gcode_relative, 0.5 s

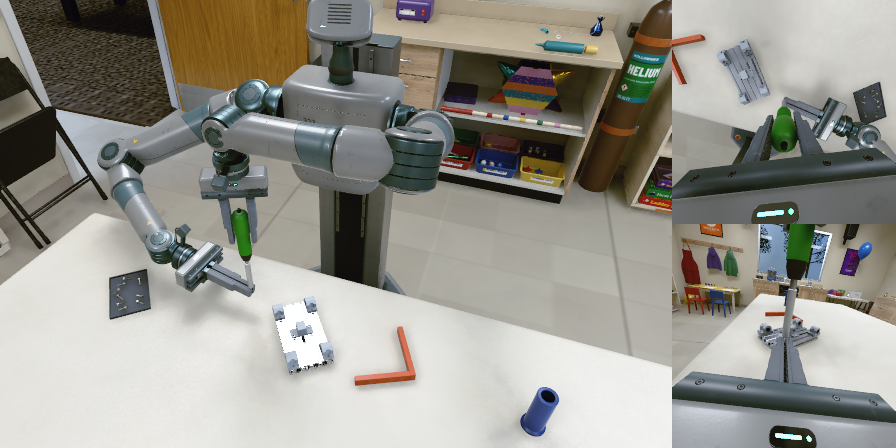R 486 -81 68, 9 98 -15, 100 -9 -1, 3. L 487 -71 239, 0 0 -100, 43 -90 0, 36. Base. Camera 1135 379 889, -73 -27 -63, -35 94 1

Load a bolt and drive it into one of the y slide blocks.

T1 G91 G1 X0.0 Y0.0 Z0.0 A0.0 B0.0 C0.0 S0.0
T2 G91 G1 X-0.3 Y-0.6 Z-2.0 A0.0 B0.0 C0.0 S26.5
